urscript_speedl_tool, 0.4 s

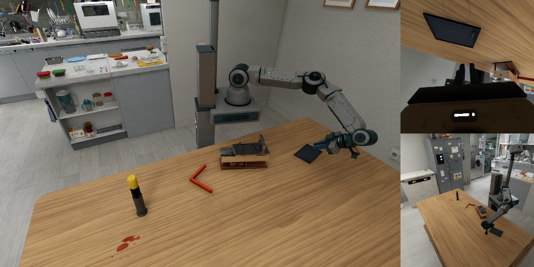R 590 695 831, -45 68 58, -60 25 -76, 11. Base. Camera 811, -1 59 81, 100 2 0

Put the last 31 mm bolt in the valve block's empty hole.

speedl(in_tool([0.110, 0.028, 0.098, -0.04, -0.11, 0.64]), a=5)
rq_move(229)
set_base([0.000, 0.000, 0.000])
